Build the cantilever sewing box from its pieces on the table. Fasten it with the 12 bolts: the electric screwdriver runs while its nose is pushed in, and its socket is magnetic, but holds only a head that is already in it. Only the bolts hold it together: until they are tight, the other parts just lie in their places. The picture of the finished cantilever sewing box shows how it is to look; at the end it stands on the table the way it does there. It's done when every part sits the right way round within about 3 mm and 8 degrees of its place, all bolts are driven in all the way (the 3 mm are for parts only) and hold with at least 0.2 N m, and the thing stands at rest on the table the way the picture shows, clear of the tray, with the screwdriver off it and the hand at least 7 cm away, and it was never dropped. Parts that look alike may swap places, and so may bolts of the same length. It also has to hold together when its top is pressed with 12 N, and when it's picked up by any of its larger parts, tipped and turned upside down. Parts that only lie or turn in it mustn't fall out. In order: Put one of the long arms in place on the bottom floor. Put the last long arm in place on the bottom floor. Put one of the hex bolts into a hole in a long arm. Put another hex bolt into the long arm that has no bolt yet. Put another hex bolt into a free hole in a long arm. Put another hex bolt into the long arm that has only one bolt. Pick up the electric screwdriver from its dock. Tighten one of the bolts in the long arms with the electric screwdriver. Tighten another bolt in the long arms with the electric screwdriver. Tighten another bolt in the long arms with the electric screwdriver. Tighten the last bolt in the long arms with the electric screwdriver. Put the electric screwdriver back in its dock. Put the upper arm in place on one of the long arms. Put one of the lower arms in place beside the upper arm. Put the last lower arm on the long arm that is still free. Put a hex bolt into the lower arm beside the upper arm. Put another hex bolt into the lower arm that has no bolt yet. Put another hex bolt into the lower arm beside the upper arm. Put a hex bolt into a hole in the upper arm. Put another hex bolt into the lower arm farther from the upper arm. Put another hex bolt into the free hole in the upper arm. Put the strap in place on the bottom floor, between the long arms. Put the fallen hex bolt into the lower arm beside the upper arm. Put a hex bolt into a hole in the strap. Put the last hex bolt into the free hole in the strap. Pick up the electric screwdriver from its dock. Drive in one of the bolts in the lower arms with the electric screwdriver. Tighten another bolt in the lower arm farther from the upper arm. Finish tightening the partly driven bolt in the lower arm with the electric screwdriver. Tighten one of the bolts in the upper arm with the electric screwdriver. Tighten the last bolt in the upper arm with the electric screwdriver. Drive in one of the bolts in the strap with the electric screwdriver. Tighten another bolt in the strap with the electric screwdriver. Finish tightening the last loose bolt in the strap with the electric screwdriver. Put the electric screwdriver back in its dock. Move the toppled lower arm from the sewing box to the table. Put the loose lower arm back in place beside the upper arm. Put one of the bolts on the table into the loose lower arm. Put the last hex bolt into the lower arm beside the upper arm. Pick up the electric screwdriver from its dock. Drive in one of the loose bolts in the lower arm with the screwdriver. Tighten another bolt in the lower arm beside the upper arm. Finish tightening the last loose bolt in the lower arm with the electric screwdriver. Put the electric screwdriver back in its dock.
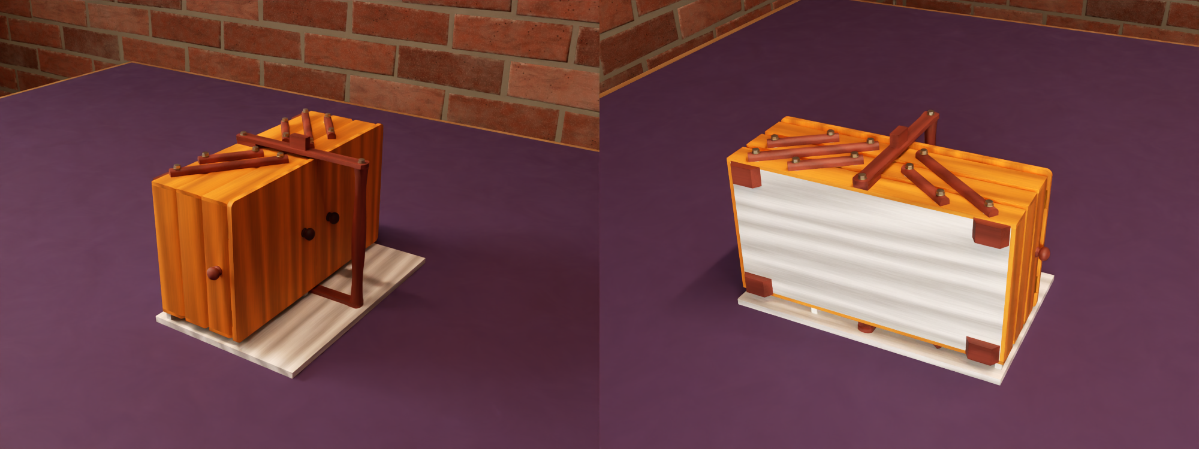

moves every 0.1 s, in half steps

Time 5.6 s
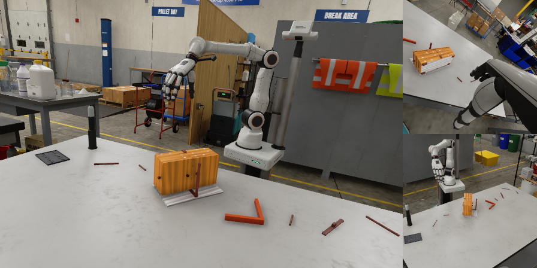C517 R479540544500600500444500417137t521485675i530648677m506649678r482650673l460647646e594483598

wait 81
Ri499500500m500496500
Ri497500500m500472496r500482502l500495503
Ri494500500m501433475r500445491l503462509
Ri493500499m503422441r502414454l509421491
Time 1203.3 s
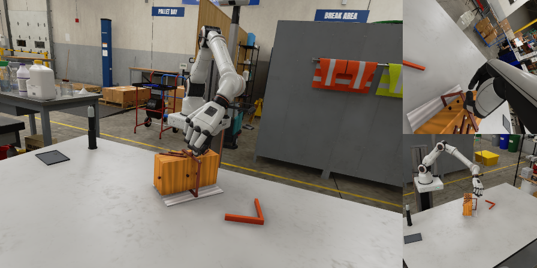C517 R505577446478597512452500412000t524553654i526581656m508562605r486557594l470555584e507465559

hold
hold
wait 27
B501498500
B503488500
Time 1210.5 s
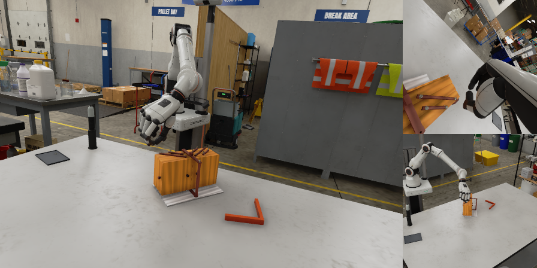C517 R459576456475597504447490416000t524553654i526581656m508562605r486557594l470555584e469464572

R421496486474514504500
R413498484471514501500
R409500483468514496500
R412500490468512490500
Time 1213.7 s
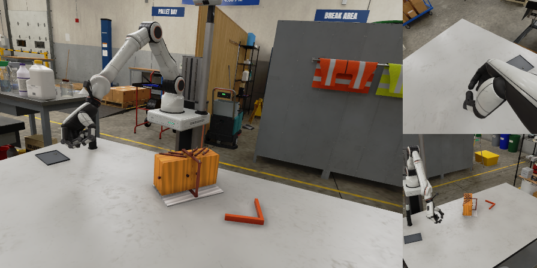C517 R386590468545573449411543483000t524553654i526581656m508562605r486557594l470555584e428465578

R485506519505508495500
hold
hold
hold
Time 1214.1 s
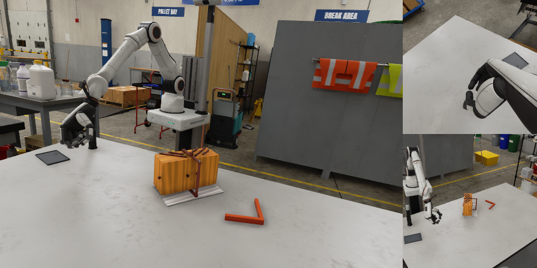C517 R384591470545573449412546487000t524553654i526581656m508562605r486557594l470555584e427465579

hold
hold
R497498505501502498500
R486500513504506493500
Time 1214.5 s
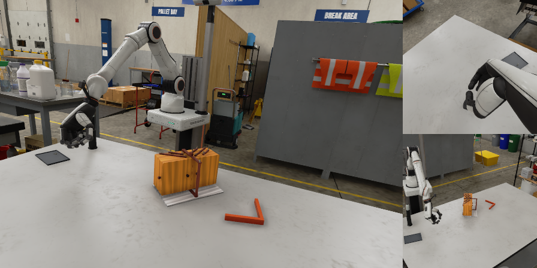C517 R384591470546573449412547489000t524553654i526581656m508562605r486557594l470555584e427465579

R474504522508512486500
R466510526511520482500
R461514531513524481500
R460514533515526481500
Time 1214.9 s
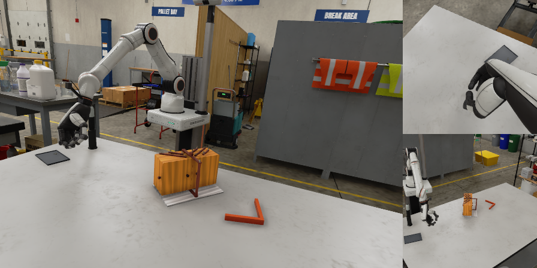C517 R376593476548571448419559507000t524553654i526581656m508562605r486557594l470555584e423467579

R460514535517526482500
R460514535519526484500
R458516535520526487500
R460516533519526489500
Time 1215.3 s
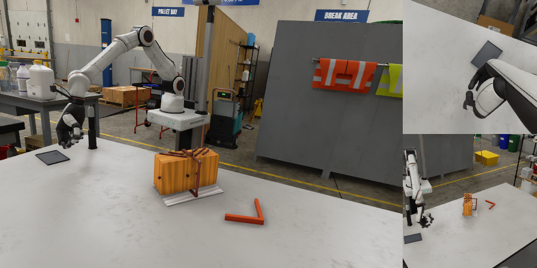C517 R368597483546572448429565528000t524553654i526581656m508562605r486557594l470555584e418471577

R460516533521528489500
R460516533521528491500
R462516534522526493500
R465518532522526495500
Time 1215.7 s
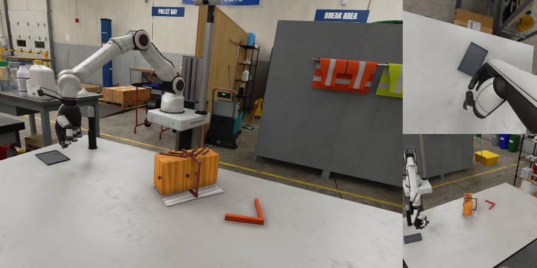C517 R359601490541577450443564552000t524553654i526581656m508562605r486557594l470555584e413476575

R465518530523528498500
R468518529523528500500
R470516529522528502500
R473516526522528504500
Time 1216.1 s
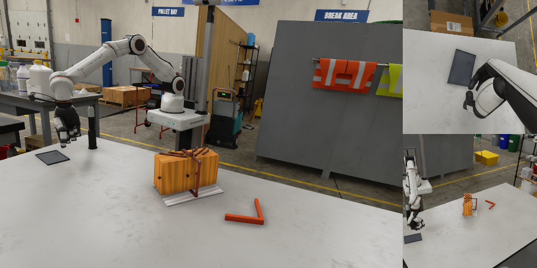C517 R350606498530585457459552575000t524553654i526581656m508562605r486557594l470555584e409482572

R473514524523528506500
R475516525523526508500
R477518525523526508500
R478516521522526510500
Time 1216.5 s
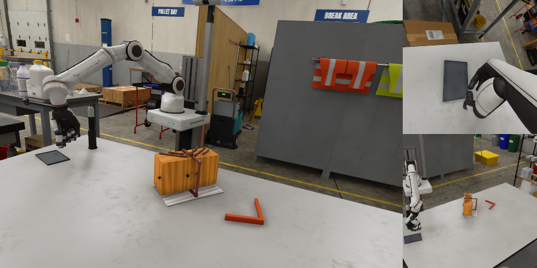C517 R344609504519592466472538588000t524553654i526581656m508562605r486557594l470555584e407490568

R480516520521526514500
R483516518521526516500
R485516517520524518500
R488514515520522520500
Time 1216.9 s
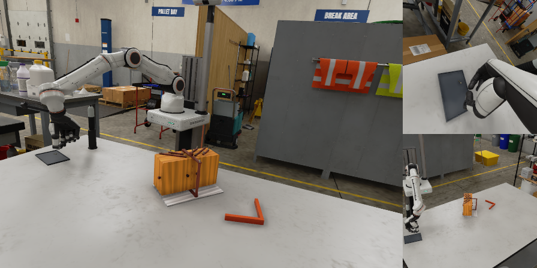C517 R339613509500598480489520597000t524553654i526581656m508562605r486557594l470555584e406499563

R490514514520522520500
R491514512519522521500
R494518509517520523500
R498522506515518522500
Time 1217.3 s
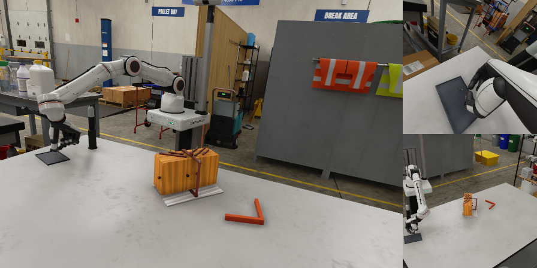C517 R336616512485599493502507600000t524553654i526581656m508562605r486557594l470555584e407509558

R501522504511514519500
R501512502
hold
R499498502500500500500
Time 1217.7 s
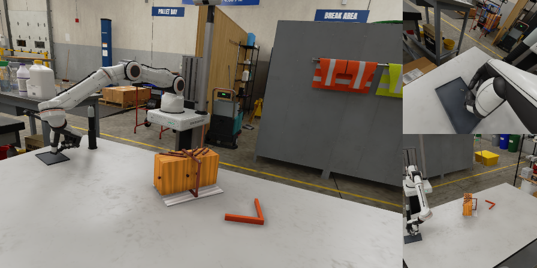C517 R335619512476597500508502600000t524553654i526581656m508562605r486557594l470555584e407515556

hold
hold
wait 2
R501498502
hold
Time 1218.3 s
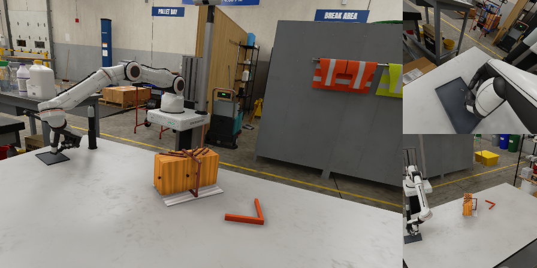C517 R335619512476597500508502600000t524553654i526581656m508562605r486557594l470555584e407515556

hold
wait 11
R498498501499500502500t500503500i500498500
R487498503502500509500t500505500i500496500
R474498504505498514500
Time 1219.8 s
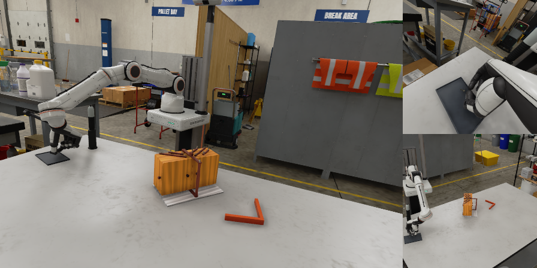C517 R334619512473596501508501600000t524555654i526579656m508562605r486557594l470555584e407515555

R473502501506498518500t500504500i500496500
R477508500506500518500t500499500i500499500
R487510501503500511500t500501499i500498499m500500498r500501498l500501498
R493508502i500498499m501500496r500500496l501501497
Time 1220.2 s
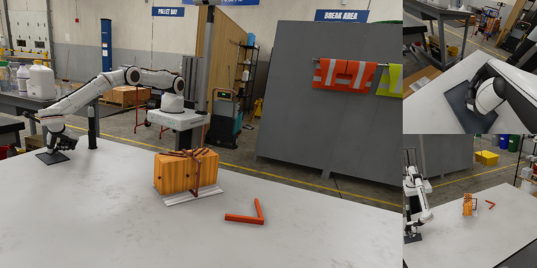C517 R329620513463593504507498600000t524557654i526577656m508561605r486557593l470555584e408521554

R499504502m501500495r500500496l501501496
R504500501m500500496r500500496l500501496
R508498502m500500496r500501497
R508498502m500501497r500501497
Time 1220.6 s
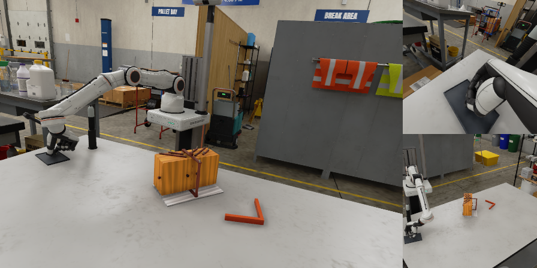C517 R329621513463593504507498600000t524557654i526576656m509561599r486557588l470557579e408521554

R510498501r500501498l500500499
R510498501
R510498501
R510498503501500498500
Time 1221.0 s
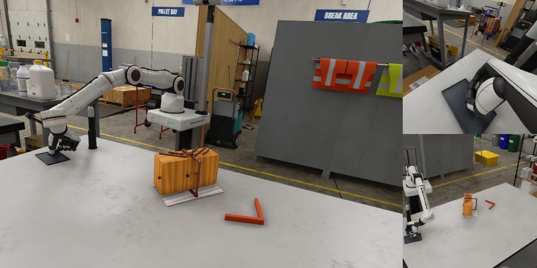C517 R331621512463593504507498600000t524557654i526576656m509562597r486558586l470557578e409519554

R512488503495498486500t500499500i500500499m500500502r500500502l500500501
R515482504492498475500t500497500i500503500m500500503r500498504l500500502
R522484504493498480500t500496501i499504501r500497505l500500504
R528494503m500500503r500498504
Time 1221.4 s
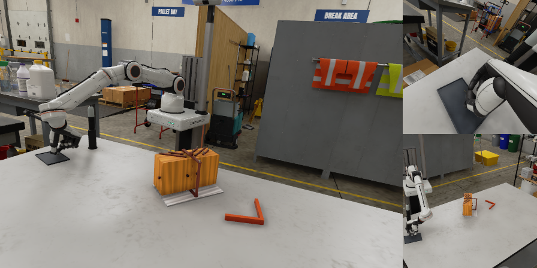C517 R334619513473596500506501600000t524556654i526578656m509562599r486557589l470557580e408514556

R520498503m500500506r500500503
R508498502501500498500t500499500i500501500m500499505r500501503l500499503
Rm499500503r500501502
hold
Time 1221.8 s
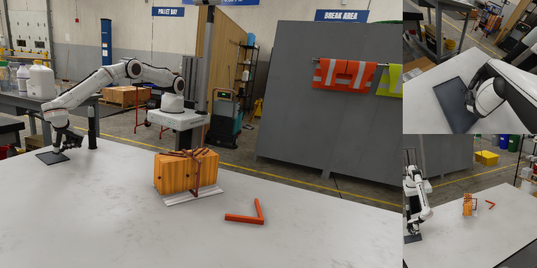C517 R337619512476597500505502600000t524553655i526581657m509562605r486556593l470556584e409512556

R501498502
hold
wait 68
R499498502499502502500t500502500i500498500
R489498501502506507500t500505500i500495500
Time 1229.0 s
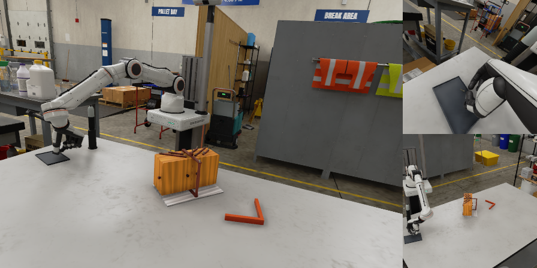C517 R337619513475597500506501600000t524554654i526580657m508562605r486557594l470556585e409512556

R477500500505510514500
R473504501506514518500t500504500i501494499
R477508500506514518500t500500499i500498499
R485510500503508511500t500501499i500497498m500500497r500501497l501500497
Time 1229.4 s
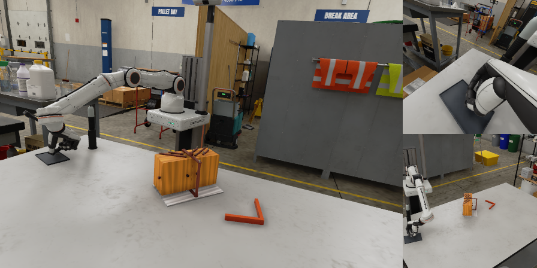C517 R331620513464593507516498599000t524557654i526576657m508562605r486557594l470556585e408523554

R493510502i500497498m501500496r500500496l501500496
R499504502m501500495r500500496
Rm500500496r500500496l500501497
R506498500m500500496r500501497l500501497
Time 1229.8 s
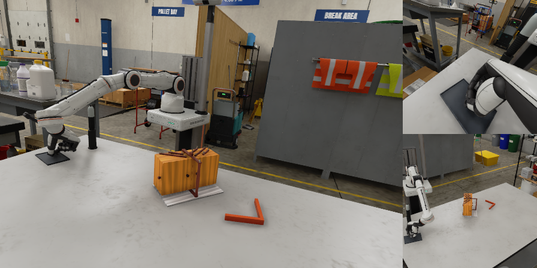C517 R331621513464593507516499599000t524557654i526575656m509562599r486557589l470557580e408526554

R508498500r500501497
R510498501r499501498
R510498503
R510498501
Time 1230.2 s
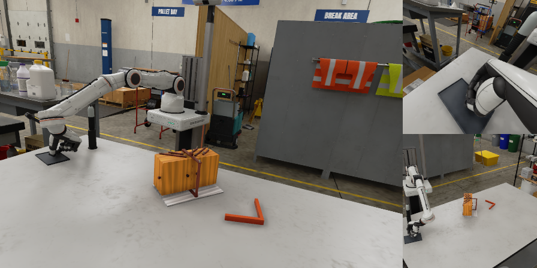C517 R333621512464593507516499599000t524557654i526575656m509562597r486558586l470557578e408524553

R508496500
R512490501495500488500t500501500i500500499m500500501r500500501l500500501
R515482504490498475500t500498500i500503500m500500503r500500503l501498503
R522484504491498479500t500496500i499505500m500498506r500501505l501498504
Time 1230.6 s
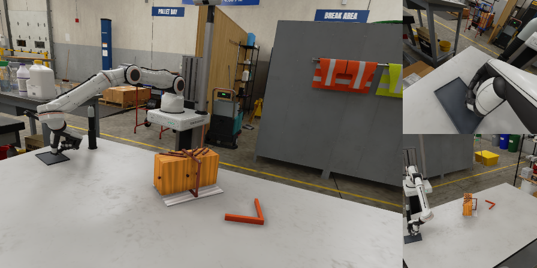C517 R336619512473596503515501599000t524557654i526577656m509562599r486558588l470556580e408519554

R529494501t500496501r500501505l501498504
R523498500m499500503r500500503
R510498501501500498500m499501502r500499502l500500502
Rt500499500m500501502
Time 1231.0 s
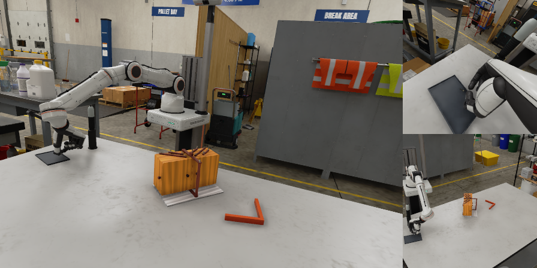C517 R340619512476597502515502599000t524553655i526581656m509561604r486558593l470555584e409515555

Rm500501502r500499501l500501501
hold
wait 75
R499498502t500501500
R491498502496508501500t500505500i500495500
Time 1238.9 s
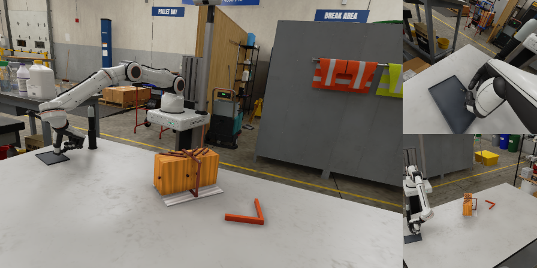C517 R340619512476597502515502599000t524553655i526581656m509561605r486557593l470555584e408516555

R479496501489520501500
R473496501485528502500t500504500
R475500502483532502500t500500499i500499500
R479502501483530502500t500501499i500498499m500500498r500500498l500500498
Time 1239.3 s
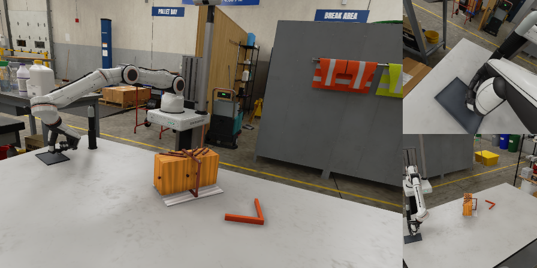C517 R335619511474597498534511593000t524557655i526577657m509561605r486557593l470555584e404520557

R481504501485524502500m500500496r500500496l501500496
R487506501489516501500m500500495r500500496
R493506502i500498499m500500496r500501496l501501497
R499506502m500500496r500501497l500501498
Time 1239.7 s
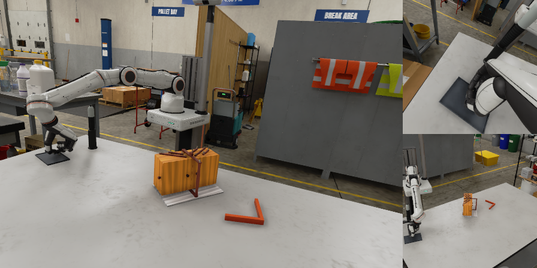C517 R332621511473596494545518587000t524557654i526576656m509561599r486557589l470556580e401522559

Rm500501497r500501497l500501498
R504498499r500501498
R507498498
R509498496
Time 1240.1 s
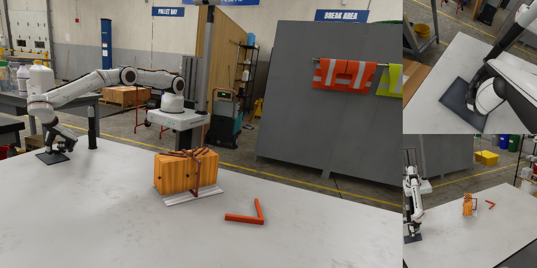C517 R333621510473596494545518587000t524557654i526576656m509562597r486558586l470557578e401522559

R509498498
R509498498
R509498498
R509494498506496500500i500500499m500500501
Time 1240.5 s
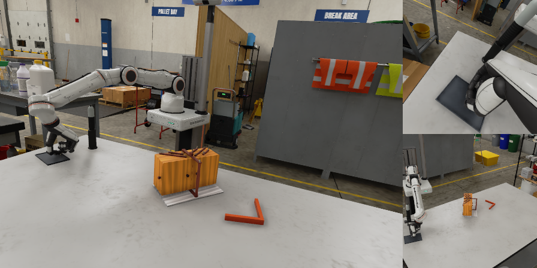C517 R335621510473596494545518588000t524557654i526576656m509562597r486558586l470557578e402521558

R509486498516488496500t500499500i500502500m500500503r500500503l500500502
R515488498522484495500t500496500i499504500m500498506r499501505l501498504
R523494500522484495500i499504501m500498506l501498504
R531498502515490498500m500499505r500500503l500499504
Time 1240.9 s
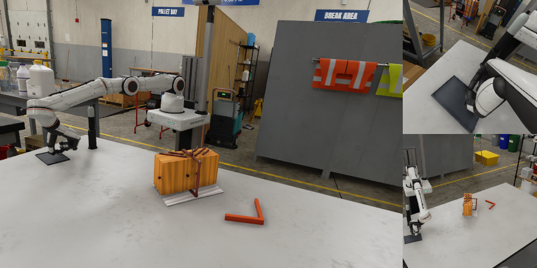C517 R338619509477597505535504594000t524554654i526580657m509560603r485559591l470555582e405534555

R532500504m500501503r500499502
R523500506
Rr500499502
R503498503501500498500
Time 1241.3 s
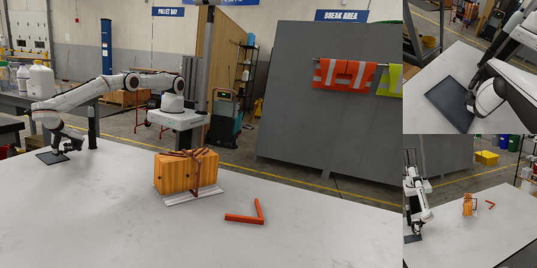C517 R342619510476597506534502594000t524553654i526581657m509561605r486558593l469555584e407528554

R501496502
hold
hold
hold
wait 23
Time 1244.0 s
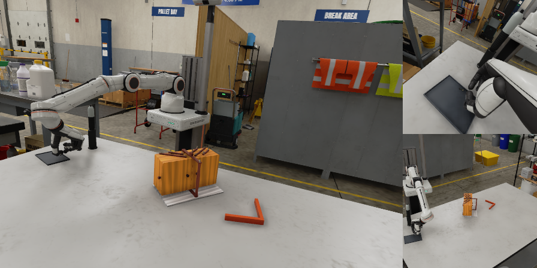C517 R342619510477597507534502594000t524553654i526581657m509561605r486557594l469555584e407529554

R501486502
R501470502
R501462502
R501466502
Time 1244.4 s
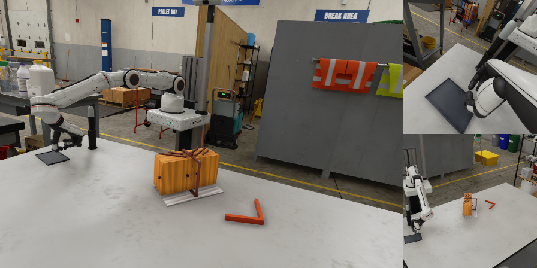C517 R342613509477597506534502594000t524553654i526581657m509561605r486557594l469555584e407525554

R503480503
R501492504
R501498504
hold
hold
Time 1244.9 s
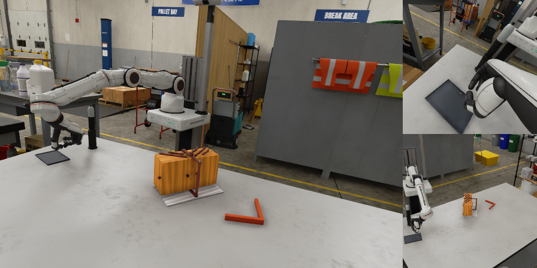C517 R342611510477597507534502594000t524553654i526581657m509561605r486557594l469555584e407523554

hold
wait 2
B502494500
B505482500
B508470500
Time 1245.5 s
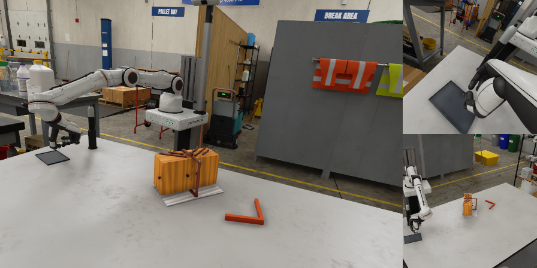C517 R338611511476597507534502594000t524553654i526581657m509561605r486557594l469555584e404523555

B508469500
B505480500
R506496500
hold
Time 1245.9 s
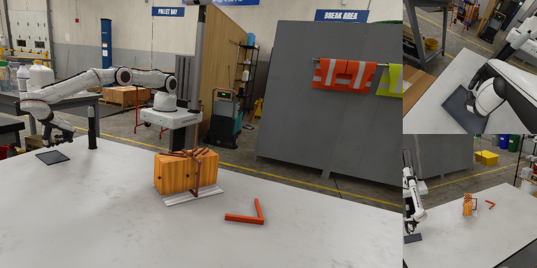C517 R330611514477597506534502594000t524553654i526581657m509561605r486557594l469555584e395523559

hold
hold
hold
hold
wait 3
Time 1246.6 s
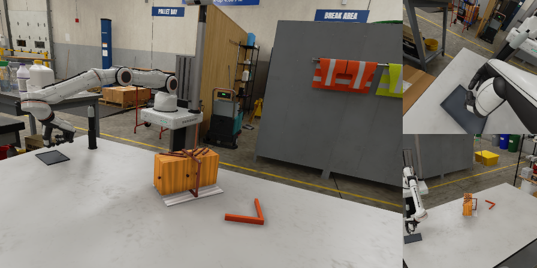C517 R330611514477597507534502594000t524553654i526581657m509561605r486557594l469555584e395523558

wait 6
R504500501
R515508498
R529518493
R540524490
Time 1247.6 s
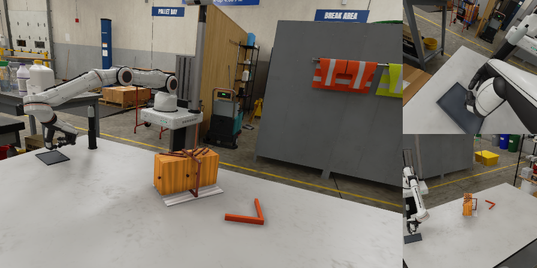C517 R335614512477597507534502594000t524553654i526581657m509561605r486557594l469555584e396523558

R542526488
R537522491
R531516493
R517506498
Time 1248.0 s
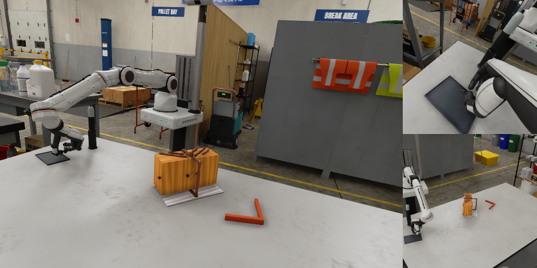C517 R342619510476597507534502594000t524553654i526581657m509561605r486557594l469555584e400522555

hold
R499498502
hold
hold
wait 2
